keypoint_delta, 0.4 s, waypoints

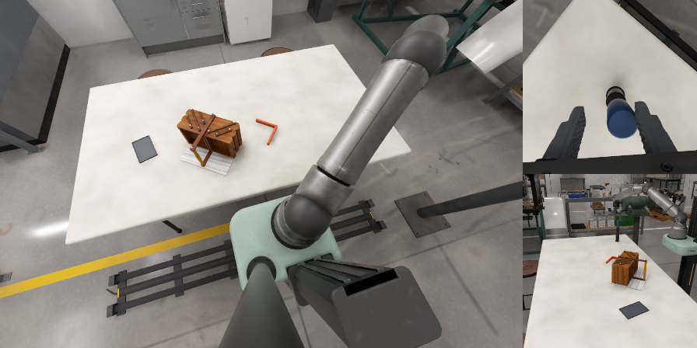R 552 553 600, 23 97 -13, -49 0 -87, 50. Base. Camera 804, 0 91 41, 100 0 0

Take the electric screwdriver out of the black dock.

R496527499495500495500499502 B500500500
